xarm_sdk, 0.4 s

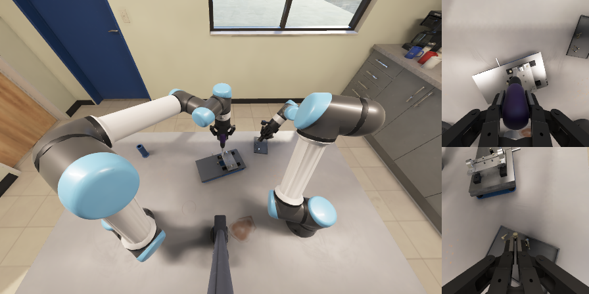R 570 -291 833, -32 58 -75, 94 25 -21, 3. L 448 -19 1000, 1 -2 -100, 0 -100 2, 34. Camera -86 -1 1616, 60 -1 -80, -1 -100 0
right.set_servo_cartesian([570.3, -291.2, 833.1, -164.2, -38.6, 94.8])
right.set_gripper_position(28)
left.set_servo_cartesian([448.1, -18.9, 999.7, 179.1, -0.3, 0.0])
left.set_gripper_position(338)

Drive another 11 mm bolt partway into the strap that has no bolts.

right.set_servo_cartesian([533.9, -274.4, 851.3, -168.5, -68.1, 107.3])
right.set_gripper_position(0)
left.set_servo_cartesian([448.0, -18.4, 995.9, 179.1, -0.2, 0.0])
left.set_gripper_position(245)
